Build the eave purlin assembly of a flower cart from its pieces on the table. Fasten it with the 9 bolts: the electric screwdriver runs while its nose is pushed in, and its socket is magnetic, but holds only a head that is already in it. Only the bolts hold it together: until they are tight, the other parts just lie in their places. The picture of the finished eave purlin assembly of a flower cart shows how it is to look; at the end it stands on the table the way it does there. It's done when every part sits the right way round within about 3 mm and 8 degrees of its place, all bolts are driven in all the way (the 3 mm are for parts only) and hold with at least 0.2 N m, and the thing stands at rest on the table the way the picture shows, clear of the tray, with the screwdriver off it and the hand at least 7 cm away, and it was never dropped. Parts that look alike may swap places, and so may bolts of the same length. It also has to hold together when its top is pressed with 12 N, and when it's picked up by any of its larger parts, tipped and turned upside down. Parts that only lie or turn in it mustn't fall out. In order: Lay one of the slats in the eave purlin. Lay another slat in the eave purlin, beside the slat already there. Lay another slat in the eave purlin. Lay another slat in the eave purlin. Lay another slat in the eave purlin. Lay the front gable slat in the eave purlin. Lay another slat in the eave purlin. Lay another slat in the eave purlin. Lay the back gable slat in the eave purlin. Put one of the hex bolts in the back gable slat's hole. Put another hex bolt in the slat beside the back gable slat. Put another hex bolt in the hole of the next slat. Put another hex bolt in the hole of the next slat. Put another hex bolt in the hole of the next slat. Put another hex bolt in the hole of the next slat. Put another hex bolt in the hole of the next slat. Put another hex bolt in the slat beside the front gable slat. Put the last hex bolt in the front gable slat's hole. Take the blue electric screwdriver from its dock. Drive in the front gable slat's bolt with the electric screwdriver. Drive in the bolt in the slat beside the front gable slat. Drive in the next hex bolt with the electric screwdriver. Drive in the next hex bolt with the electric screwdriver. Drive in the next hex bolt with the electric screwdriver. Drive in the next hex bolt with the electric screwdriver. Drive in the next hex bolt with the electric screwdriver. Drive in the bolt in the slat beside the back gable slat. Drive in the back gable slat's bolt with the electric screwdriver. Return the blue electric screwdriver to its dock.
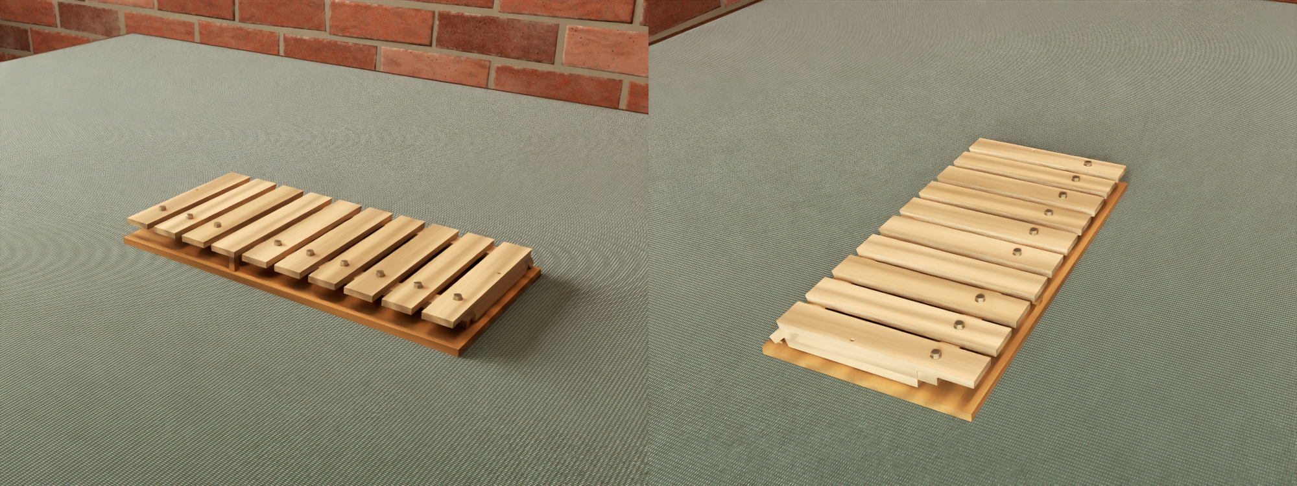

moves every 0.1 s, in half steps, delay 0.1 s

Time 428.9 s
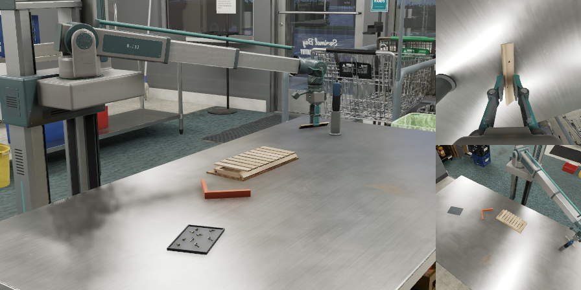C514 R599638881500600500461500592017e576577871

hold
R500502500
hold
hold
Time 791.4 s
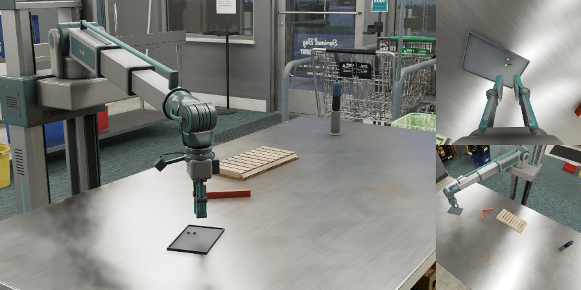C514 R486629594500600500481500598020e473568615

hold
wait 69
R498506499
R492516498499502502500
R485532499501504503500
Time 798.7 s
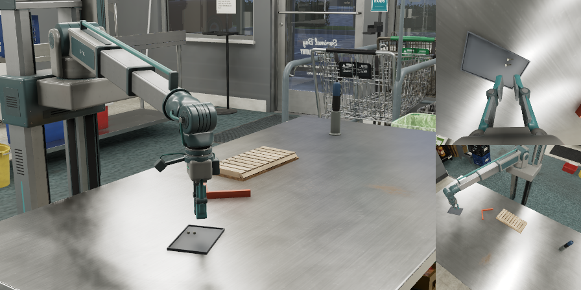C514 R486630594500600500481500598020e473569615

R484544501
R487548500500504500500
R491542500
R496534500500502500500
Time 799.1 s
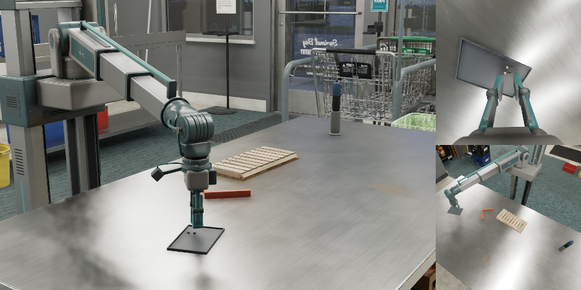C514 R483636594500600500483500599020e471574615

R498524499
R500516500
hold
R501502498
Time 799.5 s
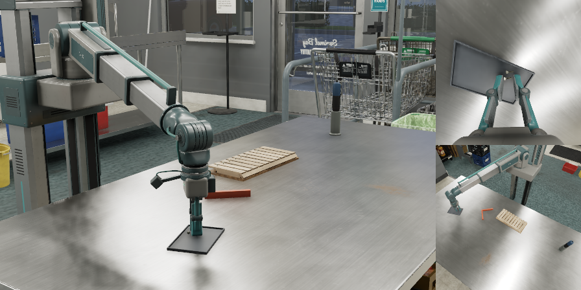C514 R483640594499600500484500599020e471578615

R501500494
R503500490
R503500486
R503502486
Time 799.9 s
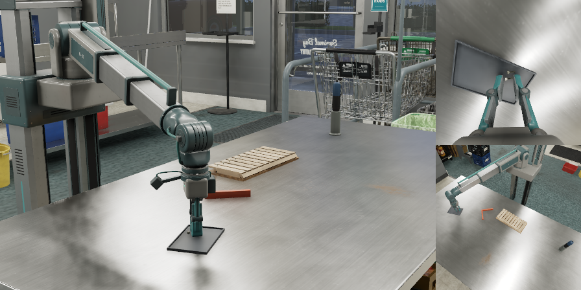C514 R483640593499600500484500599020e471578614

R502502487
R503502490
hold
hold
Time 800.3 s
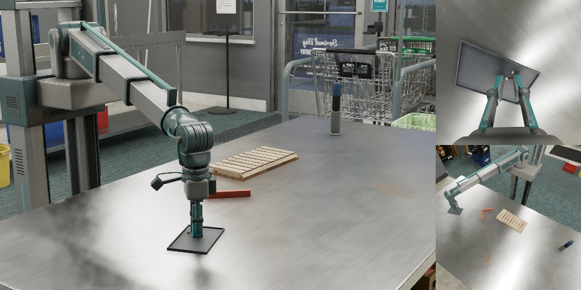C514 R483640591499600500484500599020e471578612

hold
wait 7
R500492500
R498476499500498500500
R498464499500486500500
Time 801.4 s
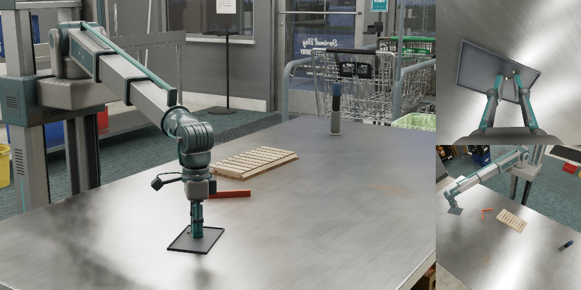C514 R484640591499600500484500599020e472578612

R498462499500466500500
R498470499500444500491
R498476499500428500500
R497480501500420500500
